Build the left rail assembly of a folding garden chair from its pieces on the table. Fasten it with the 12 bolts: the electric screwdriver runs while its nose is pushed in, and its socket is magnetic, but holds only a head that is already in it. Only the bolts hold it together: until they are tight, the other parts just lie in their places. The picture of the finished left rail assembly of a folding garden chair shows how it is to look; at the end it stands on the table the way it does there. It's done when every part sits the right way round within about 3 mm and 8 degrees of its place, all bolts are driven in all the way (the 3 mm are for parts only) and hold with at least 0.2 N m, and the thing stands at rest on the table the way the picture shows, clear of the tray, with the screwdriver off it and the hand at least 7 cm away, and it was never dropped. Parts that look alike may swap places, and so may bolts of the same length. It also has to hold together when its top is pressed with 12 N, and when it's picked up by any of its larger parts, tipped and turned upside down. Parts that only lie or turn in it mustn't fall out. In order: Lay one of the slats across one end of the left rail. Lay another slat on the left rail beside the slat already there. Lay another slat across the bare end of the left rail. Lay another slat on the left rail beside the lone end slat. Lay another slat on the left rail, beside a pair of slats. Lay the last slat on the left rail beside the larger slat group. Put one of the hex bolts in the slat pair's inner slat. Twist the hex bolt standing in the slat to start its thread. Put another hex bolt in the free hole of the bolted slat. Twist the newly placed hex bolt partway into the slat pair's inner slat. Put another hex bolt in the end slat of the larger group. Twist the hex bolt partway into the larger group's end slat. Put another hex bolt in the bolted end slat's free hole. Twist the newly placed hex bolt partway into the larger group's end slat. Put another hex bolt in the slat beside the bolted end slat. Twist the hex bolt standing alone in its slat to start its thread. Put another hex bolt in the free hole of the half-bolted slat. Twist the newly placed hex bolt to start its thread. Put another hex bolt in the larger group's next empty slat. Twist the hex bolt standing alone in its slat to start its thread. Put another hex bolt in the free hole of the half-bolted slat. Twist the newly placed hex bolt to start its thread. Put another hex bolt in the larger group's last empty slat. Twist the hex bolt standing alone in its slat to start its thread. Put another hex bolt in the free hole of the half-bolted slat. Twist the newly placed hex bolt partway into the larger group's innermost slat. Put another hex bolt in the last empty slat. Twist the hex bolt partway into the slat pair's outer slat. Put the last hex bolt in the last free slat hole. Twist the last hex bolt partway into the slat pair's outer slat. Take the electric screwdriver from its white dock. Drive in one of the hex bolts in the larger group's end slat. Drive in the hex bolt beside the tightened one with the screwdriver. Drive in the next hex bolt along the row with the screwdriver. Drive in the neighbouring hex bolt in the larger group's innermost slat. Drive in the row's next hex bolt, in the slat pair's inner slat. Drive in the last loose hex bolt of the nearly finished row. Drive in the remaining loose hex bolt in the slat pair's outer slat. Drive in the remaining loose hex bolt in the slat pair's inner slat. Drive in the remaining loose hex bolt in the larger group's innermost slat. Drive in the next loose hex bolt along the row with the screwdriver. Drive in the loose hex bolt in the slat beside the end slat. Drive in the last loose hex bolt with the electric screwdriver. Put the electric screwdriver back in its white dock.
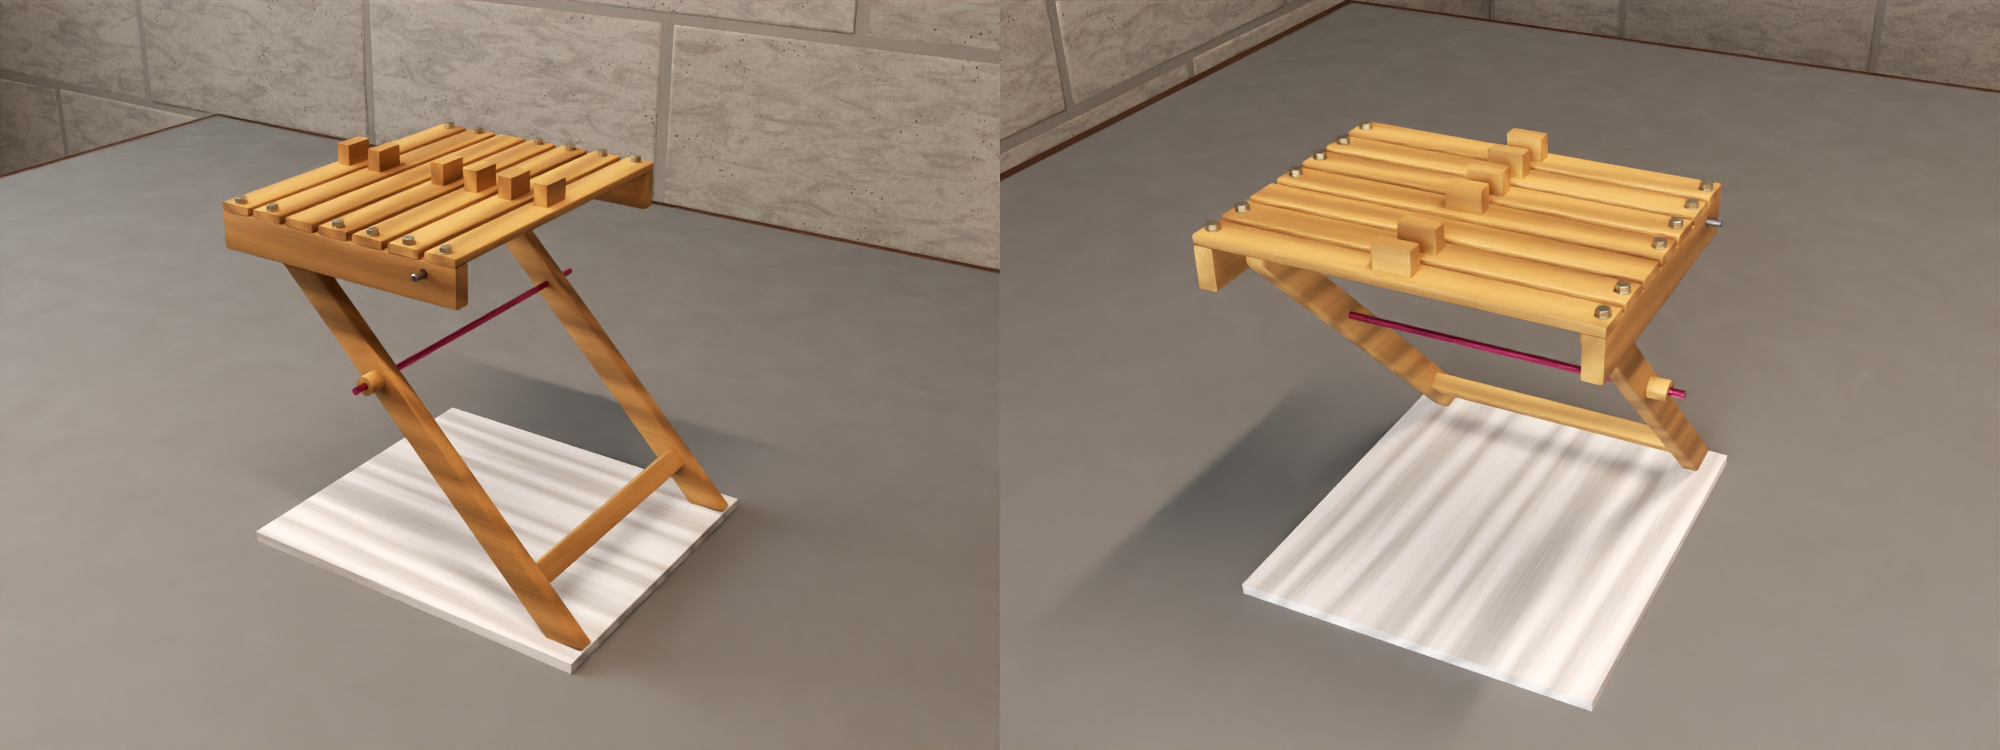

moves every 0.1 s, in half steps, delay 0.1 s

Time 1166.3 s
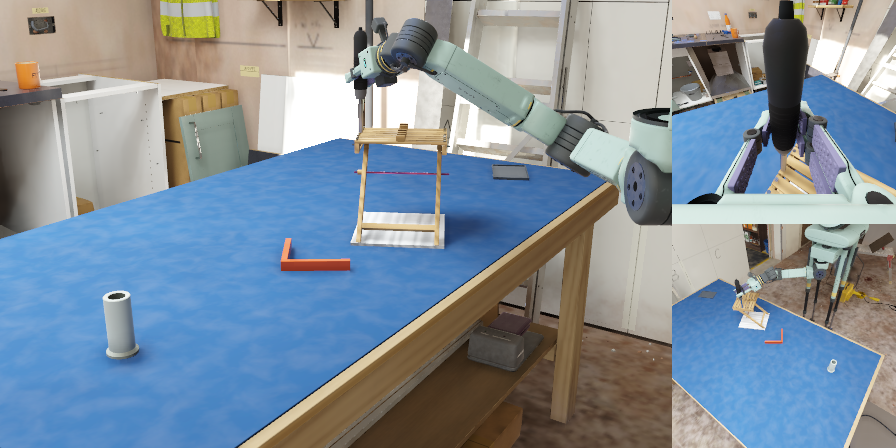C518 R513550652462534586591499541028e613576593

R500510498498500498500
hold
R502510498
hold
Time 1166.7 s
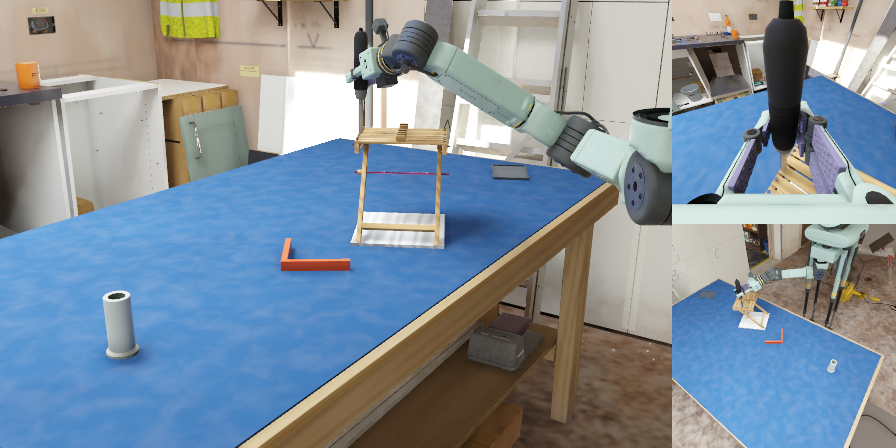C518 R513550651461533586591499541028e614577593

R500512500
hold
R500510500
hold
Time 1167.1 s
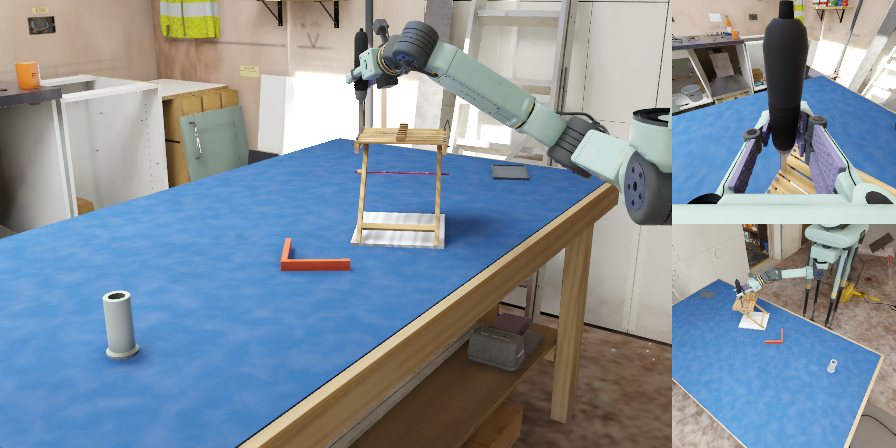C518 R513551651461533586591499541028e614577593

R500510500
R500512500
hold
hold
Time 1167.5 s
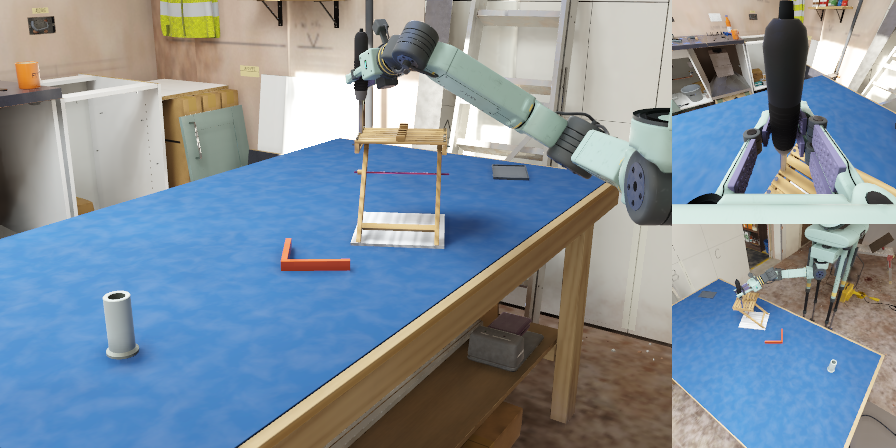C518 R513551651461533586591499541028e614577593

hold
hold
hold
R500512500
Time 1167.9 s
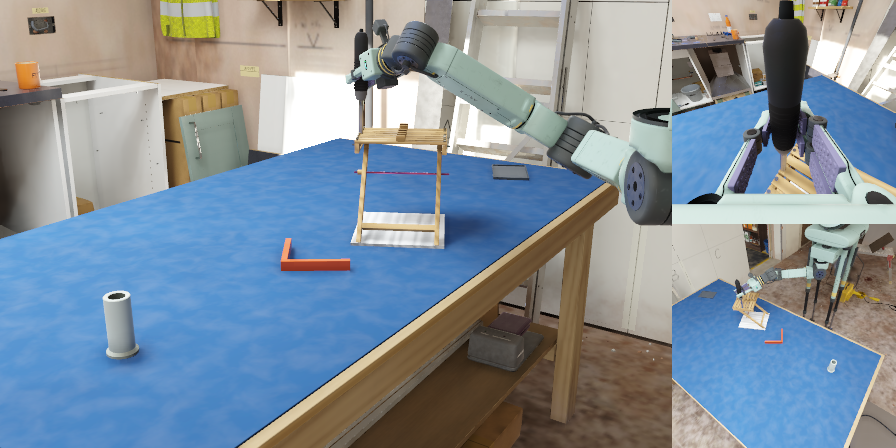C518 R513551651461533586591499541028e614577593

hold
hold
hold
hold
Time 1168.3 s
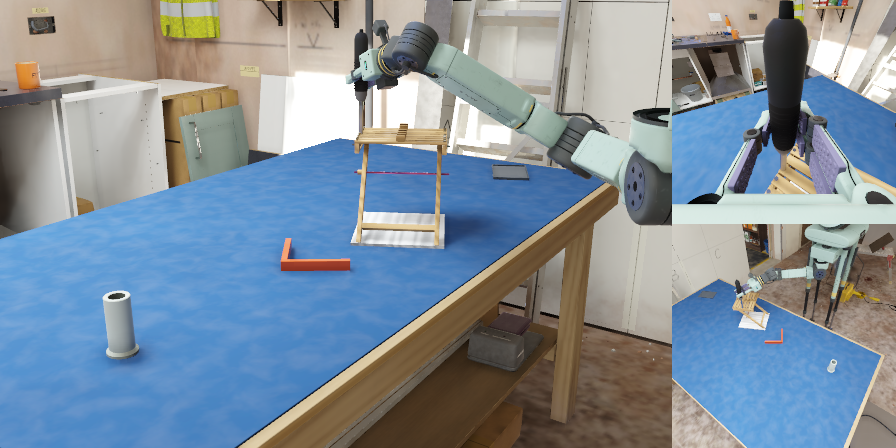C518 R513551651461533586591499542028e614577593

hold
R500512500
hold
hold
hold
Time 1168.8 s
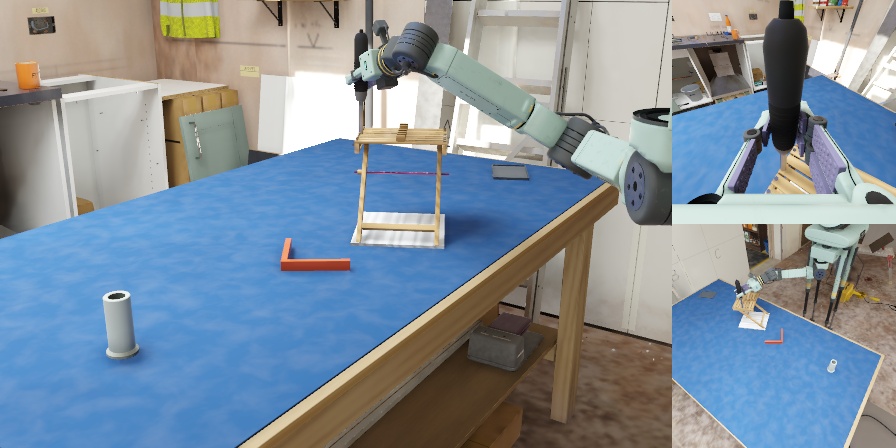C518 R513551651461533586591499541028e614577593

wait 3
Re474542494
hold
R500514500
hold
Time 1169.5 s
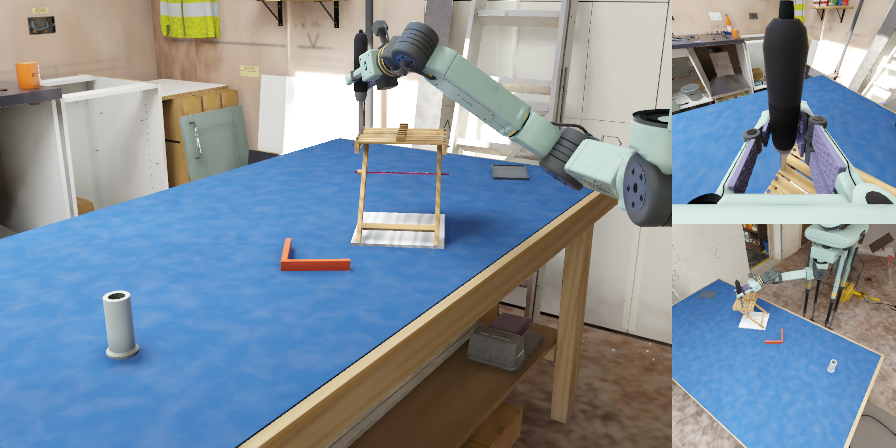C518 R513551651461533586591499541028e611582593

hold
hold
hold
R498506504494500498500
R496498510490500498500
